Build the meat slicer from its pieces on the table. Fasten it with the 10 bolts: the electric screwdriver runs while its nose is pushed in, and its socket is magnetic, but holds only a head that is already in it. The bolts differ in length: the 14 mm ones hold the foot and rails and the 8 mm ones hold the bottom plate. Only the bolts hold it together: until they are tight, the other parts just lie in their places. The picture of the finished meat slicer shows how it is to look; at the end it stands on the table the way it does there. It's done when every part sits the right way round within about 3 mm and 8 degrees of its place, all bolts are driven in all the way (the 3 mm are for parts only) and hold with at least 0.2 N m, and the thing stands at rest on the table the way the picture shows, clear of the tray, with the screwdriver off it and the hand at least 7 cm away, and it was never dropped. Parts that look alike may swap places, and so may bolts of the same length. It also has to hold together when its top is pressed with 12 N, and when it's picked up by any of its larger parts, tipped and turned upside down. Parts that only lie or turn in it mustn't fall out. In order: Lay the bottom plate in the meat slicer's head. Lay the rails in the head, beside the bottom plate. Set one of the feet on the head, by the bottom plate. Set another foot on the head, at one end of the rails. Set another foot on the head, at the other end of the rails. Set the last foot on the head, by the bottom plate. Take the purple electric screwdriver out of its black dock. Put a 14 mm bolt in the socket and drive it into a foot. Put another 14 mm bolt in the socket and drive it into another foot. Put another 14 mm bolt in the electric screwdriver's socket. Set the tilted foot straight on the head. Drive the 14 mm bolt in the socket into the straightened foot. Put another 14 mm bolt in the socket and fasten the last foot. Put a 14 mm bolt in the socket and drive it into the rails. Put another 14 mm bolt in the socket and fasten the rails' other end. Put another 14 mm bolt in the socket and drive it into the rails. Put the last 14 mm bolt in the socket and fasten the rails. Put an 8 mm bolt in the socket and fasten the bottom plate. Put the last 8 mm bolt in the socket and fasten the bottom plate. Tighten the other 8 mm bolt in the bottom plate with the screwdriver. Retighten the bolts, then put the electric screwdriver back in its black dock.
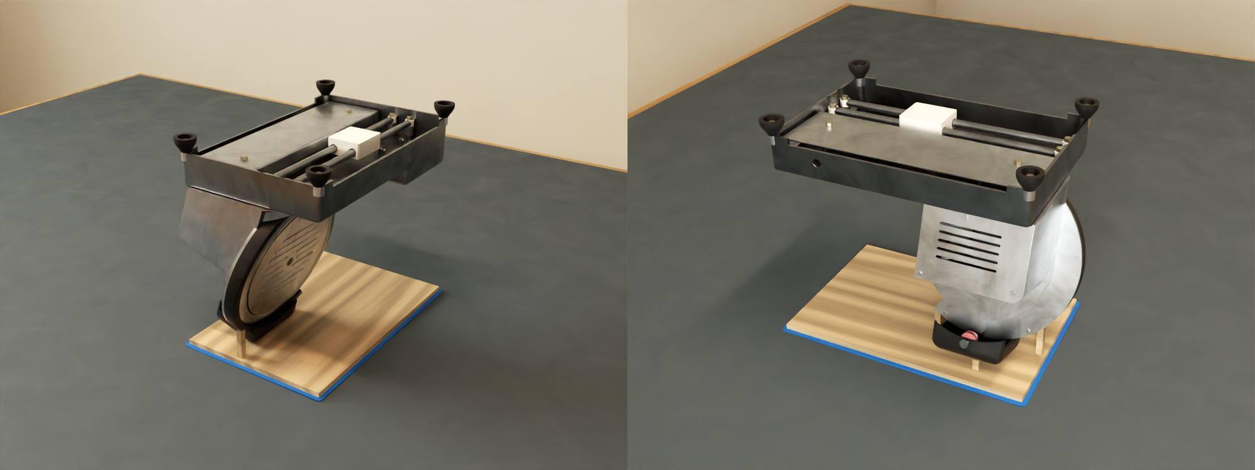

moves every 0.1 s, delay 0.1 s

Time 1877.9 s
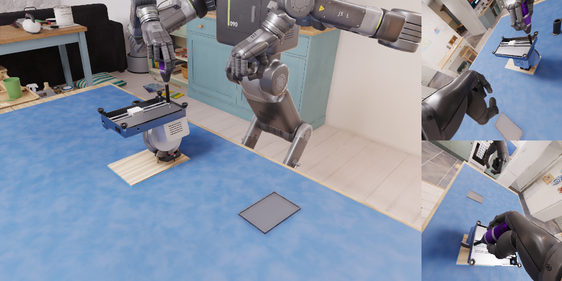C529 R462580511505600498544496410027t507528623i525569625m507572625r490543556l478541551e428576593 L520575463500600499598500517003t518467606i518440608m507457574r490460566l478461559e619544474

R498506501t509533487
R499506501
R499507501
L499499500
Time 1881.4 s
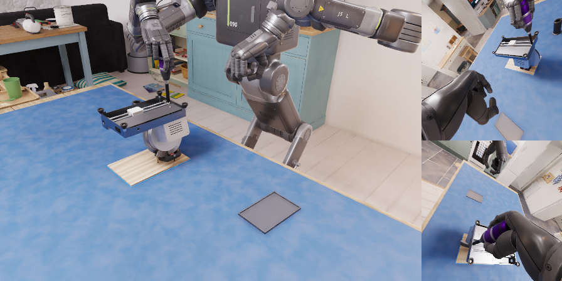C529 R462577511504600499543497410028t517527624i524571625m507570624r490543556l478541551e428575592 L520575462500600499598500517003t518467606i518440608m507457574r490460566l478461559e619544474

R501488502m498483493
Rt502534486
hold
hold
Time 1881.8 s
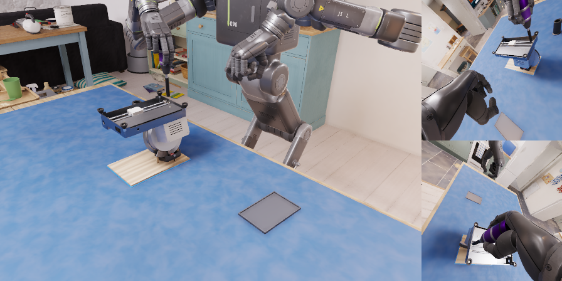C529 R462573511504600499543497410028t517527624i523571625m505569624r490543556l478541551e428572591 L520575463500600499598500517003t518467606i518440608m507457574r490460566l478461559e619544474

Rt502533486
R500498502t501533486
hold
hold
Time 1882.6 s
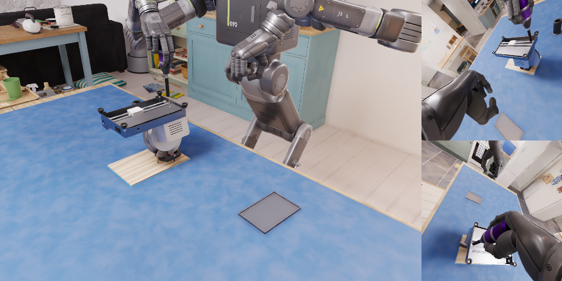C529 R462574511504600499543497410028t516527624i523571625m506570624r490543556l478541551e428572591 L520575463500600499598500517003t518467606i518440608m507457574r490460566l478461559e619544474

hold
hold
Ri499486497
hold
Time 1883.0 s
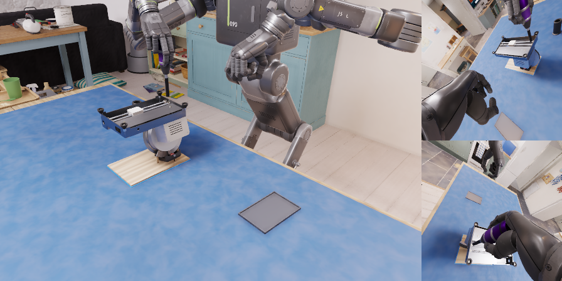C529 R462574511504600499543497410028t515527624i523571625m506570625r490543556l478541551e428572591 L520575463500600499598500517003t518467606i518440608m507457574r490460566l478461559e619544474

hold
hold
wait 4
Rt502534486
hold
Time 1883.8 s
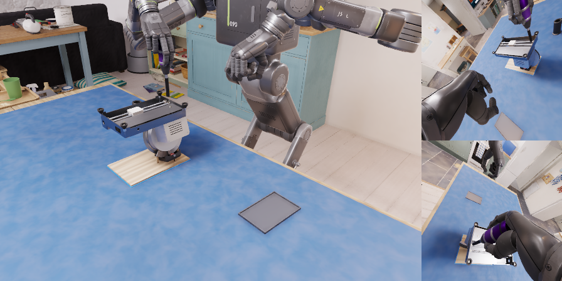C529 R462574511504600499543497410028t515527624i524570626m506570625r490543556l478541551e428572591 L520575463500600499598500517003t518467606i518440608m507457574r490460566l478461559e619544474

hold
hold
hold
hold
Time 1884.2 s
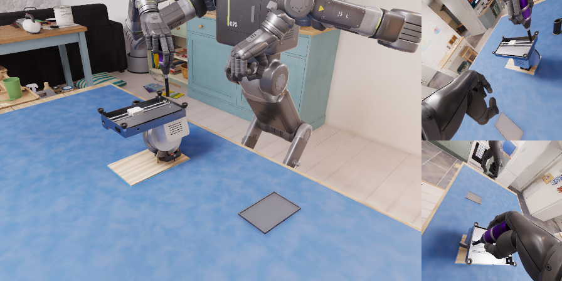C529 R462574511504600499543497410028t514527624i524570626m506570625r490543556l478541551e428572591 L520575463500600499598500517003t518467606i518440608m507457574r490460566l478461559e619544474

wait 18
Rt504533487
hold
hold
hold
hold
Ri497486496
hold
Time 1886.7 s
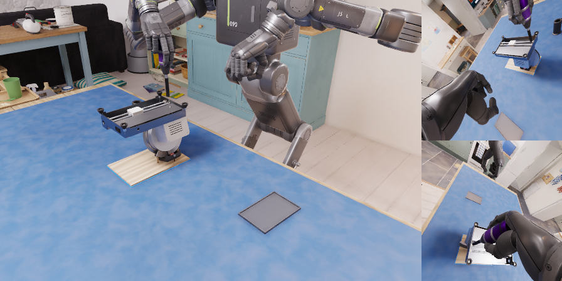C529 R462574511504600499543497410028t514527624i524570626m506570625r490543556l478541551e428572591 L520575463500600499598500517003t518467606i518440608m507457574r490460566l478461559e619544474

hold
hold
hold
hold
hold
hold
hold
hold
Rt503533486
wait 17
Rt502533486
hold
R497494500497501500500
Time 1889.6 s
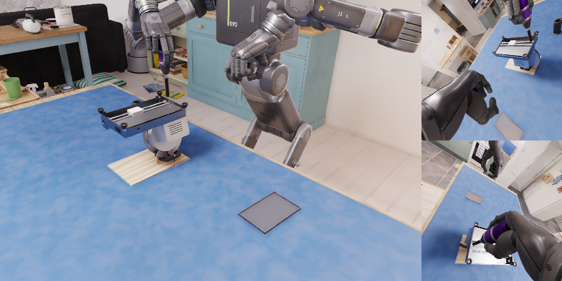C529 R462574511504600499543497410028t514527624i524571625m506570625r490543556l478541551e428572591 L520575463500600499598500517003t518467606i518440608m507457574r490460566l478461559e619544474

R493489498494503500500t503533487i499486496
R486481494488506499500
R480475491484508498500
R474470487482508498500
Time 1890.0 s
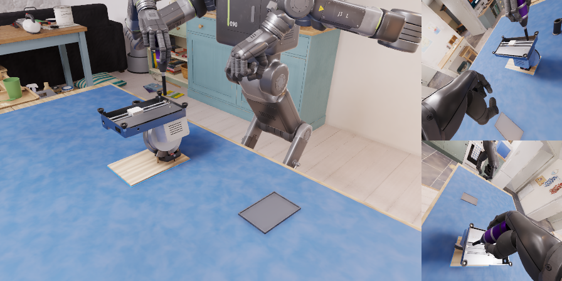C529 R459570509505599491539490409028t513527624i525570625m506570625r490543556l478541551e427572592 L520575462500600499598500517003t518467606i518440608m507457574r490460566l478461559e619544474

R470467483483509498500
R467472479490508498500
R465480477497506498500
R465494475505504498500
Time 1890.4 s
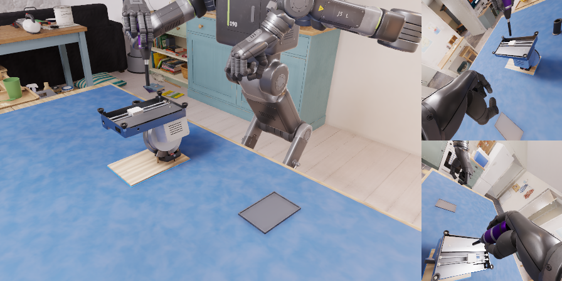C529 R448559501505595470528470409028t513527624i525570625m506570625r490543556l478541551e426571594 L520575463500600499598500517003t518467606i518440608m507457574r490460566l478461559e619544474

R464505474510503499500t504534486
R465516472513503500500
R466523472514504501500
R470525475513504501500
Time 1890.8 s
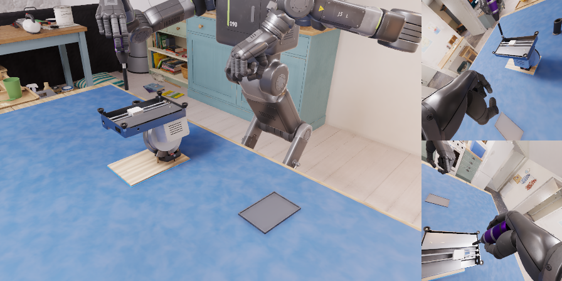C529 R433561490506598481523480405028t513527624i525570625m506570625r490543556l478541551e427563584 L520575462500600499598500518003t518467606i518440608m507457574r490460566l478461559e619544474

R475522479510503502500
R482516484507503502500
R488511490504502501500
R494504496502501501500i497487496
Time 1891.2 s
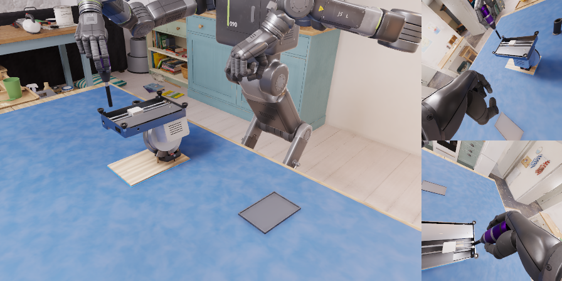C529 R423570481505600496519495402028t513527624i525570625m506570625r490543556l478541551e431555574 L520575462500600499598500517003t518467606i518440608m507457574r490460566l478461559e619544474

R497501500
Rt505534486
hold
hold
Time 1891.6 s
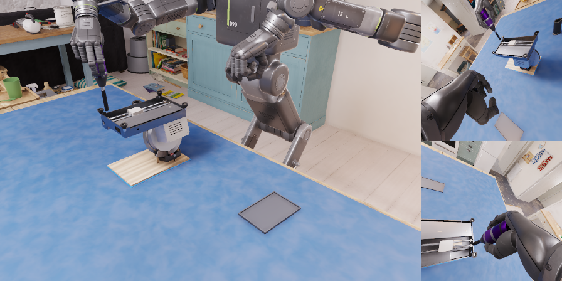C529 R421572480504600498518497402028t514527624i524570625m506570625r490543556l478541551e433554572 L520575463500600499598500517003t518467606i518440608m507457574r490460566l478461559e619544474

hold
hold
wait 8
Rm499483493
hold
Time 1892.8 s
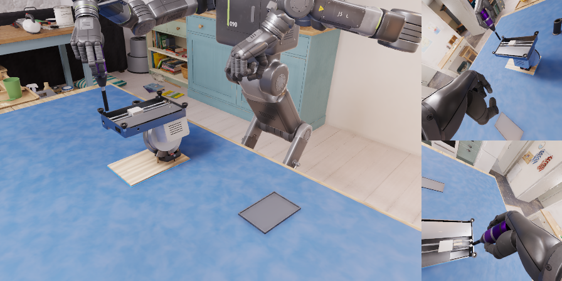C529 R421572479504600498518497402028t514527624i524570625m506570625r490543556l478541551e433554572 L520575463500600499598500517003t518467606i518440608m507457574r490460566l478461559e619544474

hold
Rt503533486
Ri498486496
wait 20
Rt502533486
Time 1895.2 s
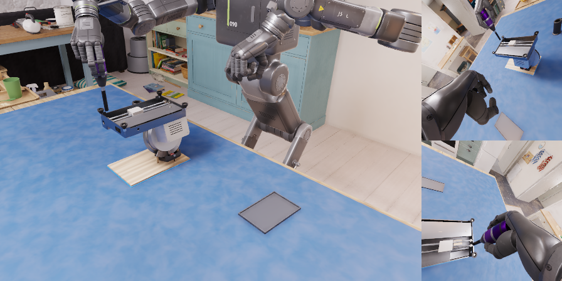C529 R421572479504600498518497402028t514527624i524571625m506570625r490543556l478541551e433554572 L520575463500600499598500517003t518467606i518440608m507457574r490460566l478461559e619544474

hold
hold
Rt503533487
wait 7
Rt504533487
hold
hold
hold
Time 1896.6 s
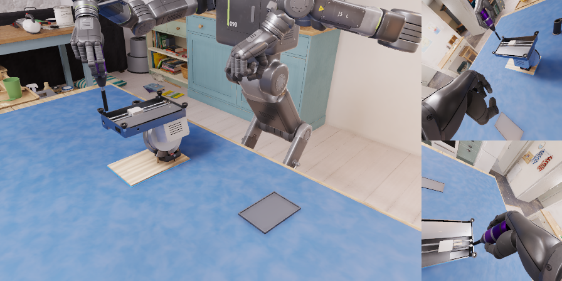C529 R421572479504600498518497402028t513527624i524570625m506570625r490543556l478541551e433554572 L520575463500600499598500517003t518467606i518440608m507457574r490460566l478461559e619544474

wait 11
R501498502
R501502503
R501508504
R501511503
R501510502
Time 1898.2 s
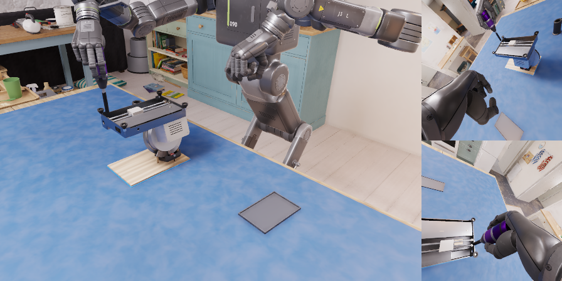C529 R422575480504600498518497402028t513527624i524570625m506570625r490543556l478541551e432555573 L520575463500600499598500517003t518467606i518440608m507457574r490460566l478461559e619544474

R500506502
R500504502
R500502502
Rt504533486
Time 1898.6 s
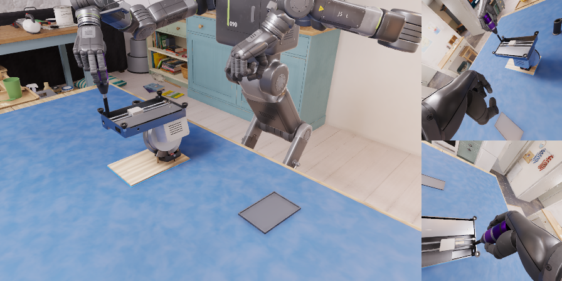C529 R422578480504600498518497402028t513527624i524570625m506570625r490543556l478541551e433558574 L520575463500600499598500517003t518467606i518440608m507457574r490460566l478461559e619544474

R500499502
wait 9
Ri497485496
hold
hold
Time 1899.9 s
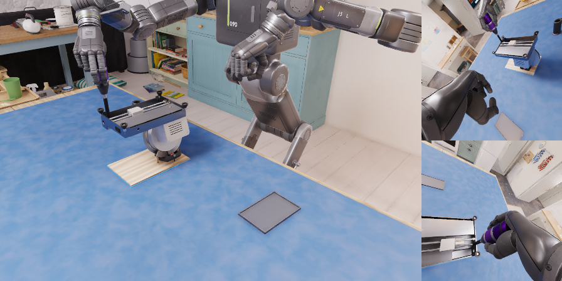C529 R422578480504600498518497402028t513527624i524570625m505570625r490543556l478541551e433558574 L520575463500600499598500517003t518467606i518440608m507457574r490460566l478461559e619544474

hold
hold
Re510508491
hold
R501498501
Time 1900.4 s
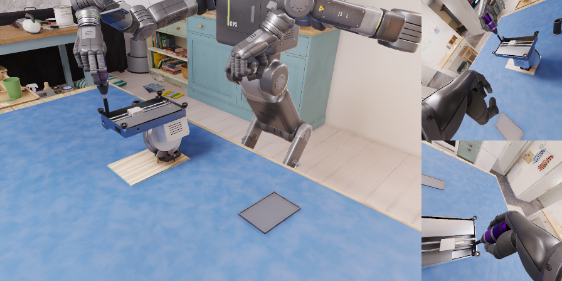C529 R421578480504600498518497402028t514527624i523571625m505570625r490543556l478541551e434559573 L520575463500600499598500517003t518467606i518440608m507457574r490460566l478461559e619544474

hold
R500498500
R499498499
R499498499500493499500
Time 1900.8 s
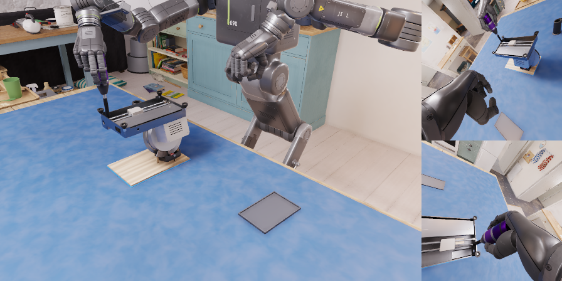C529 R422578480504600498518497402028t514527624i523571625m505570625r490543556l478541551e435560572 L520575463500600499598500517003t518467606i518440608m507457574r490460566l478461559e619544474

R500497501500486500500
R500496502500481500500
R500497503499480500500
R499498503499479500500
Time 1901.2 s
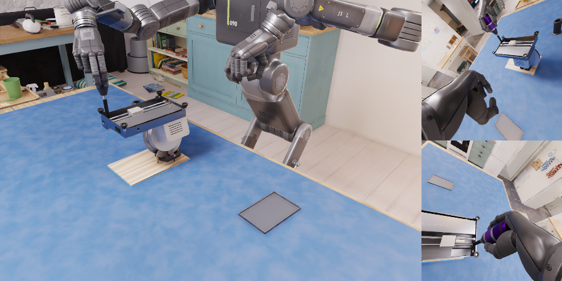C529 R421579479504600499533498406028t514527624i523571625m505570625r490543556l478541551e436556569 L520575462500600499598500517003t518467606i518440608m507457574r490460566l478461559e619544474

R498499502500480500500
R499498500500481500500
R500499501500487500500t502533487
R501500503
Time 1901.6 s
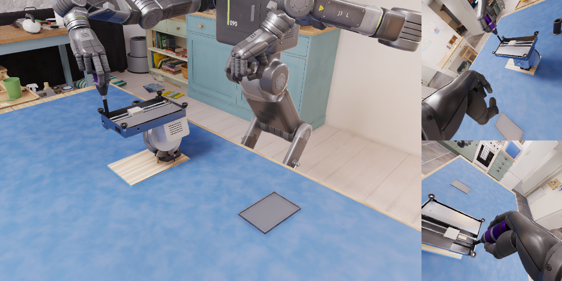C529 R421579479505600500558497418028t515527624i523571625m505570625r490543556l478541551e442543561 L520575463500600499598500518003t518467606i518440608m507457574r490460566l478461559e619544474

hold
Ri499485496
hold
hold
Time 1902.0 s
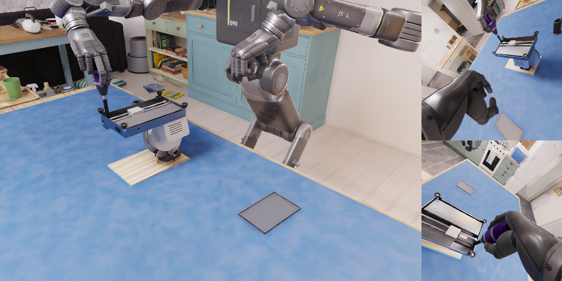C529 R421579479505600500562497421028t514528624i523571625m505570625r490543556l478541551e444538559 L520575463500600499598500517003t518467606i518440608m507457574r490460566l478461559e619544474

hold
hold
hold
R500500503500499500500
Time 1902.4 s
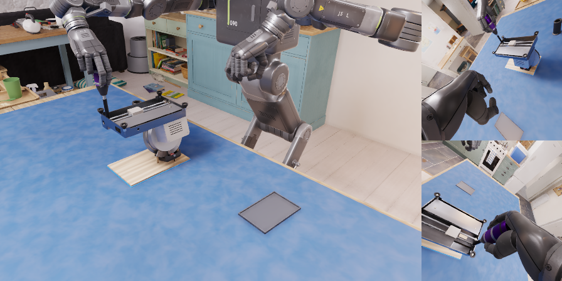C529 R421579479505600500562497421028t514528624i524571625m505570625r490543556l478541551e444538559 L520575463500600499598500517003t518467606i518440608m507457574r490460566l478461559e619544474

R500500503500498500500
hold
R501500502
hold
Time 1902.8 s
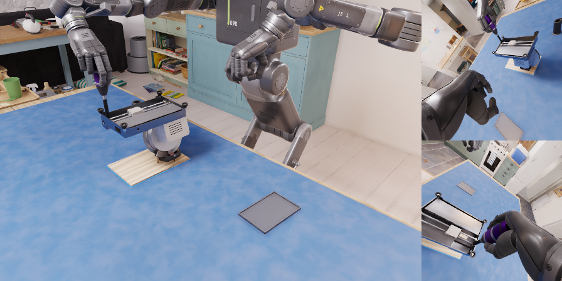C529 R421579480505600500563497422028t514528624i524571625m505570625r490543556l478541551e445536558 L520575463500600499598500518003t518467606i518440608m507457574r490460566l478461559e619544474

Rt502533486
hold
hold
Rt502533487
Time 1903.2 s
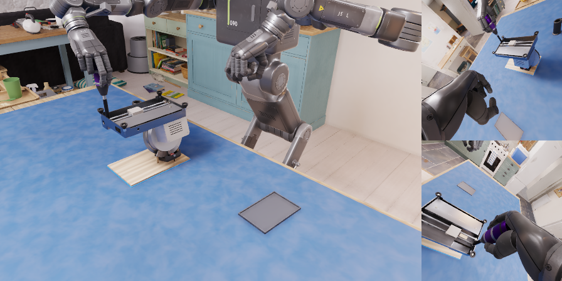C529 R421579480505600500563497422028t514528624i524571625m505570625r490543556l478541551e446536558 L520575463500600499598500517003t518467606i518440608m507457574r490460566l478461559e619544474

hold
hold
hold
hold
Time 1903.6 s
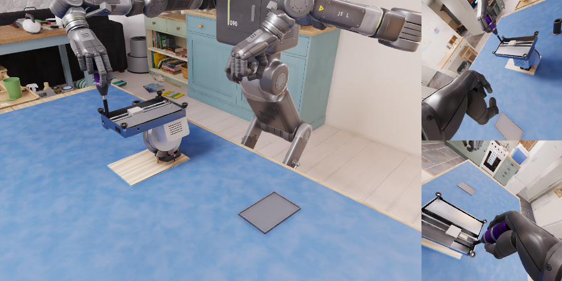C529 R421579480505600500563497422028t514528624i524571625m505570625r490543556l478541551e446536558 L520575463500600499598500517003t518467606i518440608m507457574r490460566l478461559e619544474

R500498503
R500496503
R500493503
R501490503m501482493
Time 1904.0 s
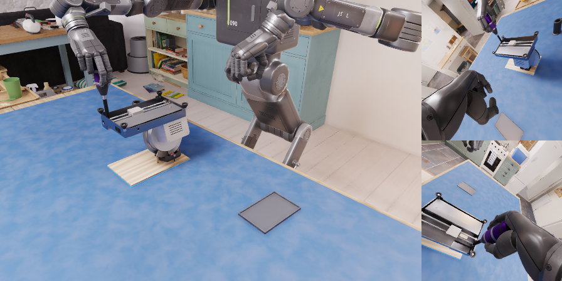C529 R421579480505600500563497422028t513528624i524571625m505571625r490543556l478541551e446535558 L520575462500600499598500517003t518467606i518440608m507457574r490460566l478461559e619544474

Re499500501
R502491503
Rm499482493
hold
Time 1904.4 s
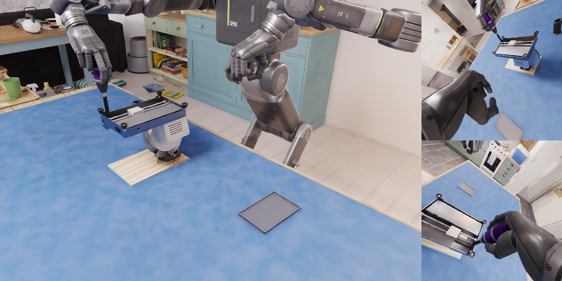C529 R421577480505600500563497422028t512528624i525570625m507571625r490543556l478541551e445535558 L520575463500600499598500517003t518467606i518440608m507457574r490460566l478461559e619544474

hold
Rt504533486
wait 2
Rt505533487
hold
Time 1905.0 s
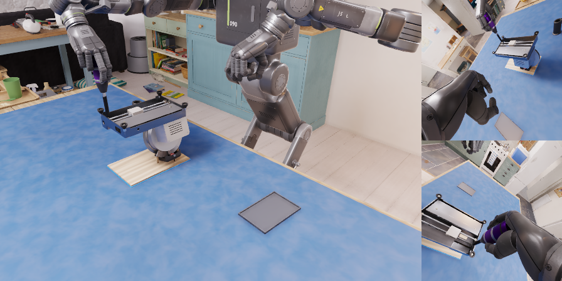C529 R421577480505600500563497422028t512528624i525570625m507571625r490543556l478541551e445535558 L520575463500600499598500517003t518467606i518440608m507457574r490460566l478461559e619544474

hold
Ri497485496
Rt505533486
hold
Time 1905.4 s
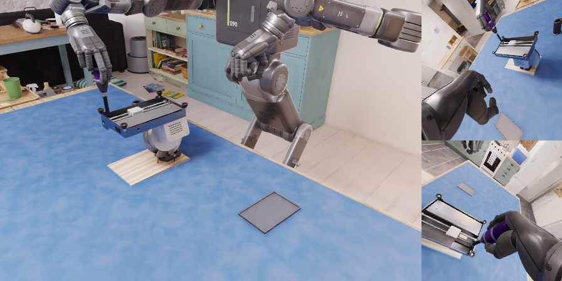C529 R421577480505600500563497422028t513528624i524570625m507571625r490543556l478541551e445535558 L520575463500600499598500517003t518467606i518440608m507457574r490460566l478461559e619544474

hold
hold
hold
hold
hold
